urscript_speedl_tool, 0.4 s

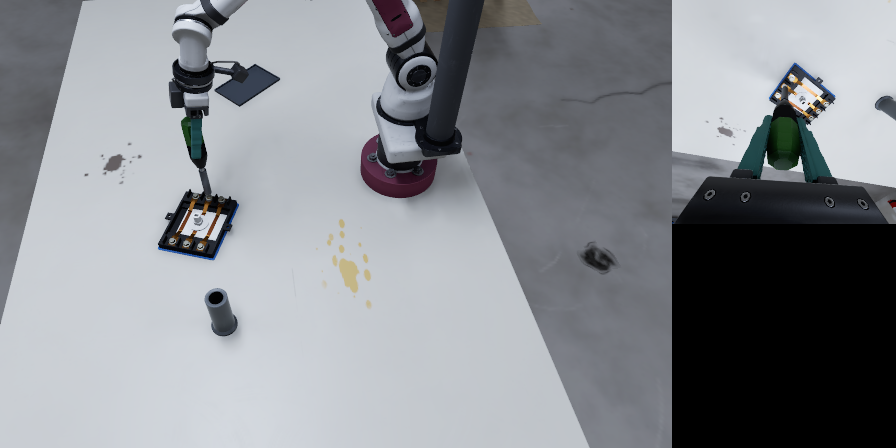R -268 724 765, -18 98 -7, 32 -1 -95, 34. Camera 1661, 0 78 62, 100 -1 0

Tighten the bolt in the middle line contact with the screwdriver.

speedl(in_tool([0.002, 0.000, 0.011, 0.00, 0.00, 0.00]), a=5)
rq_move(255)
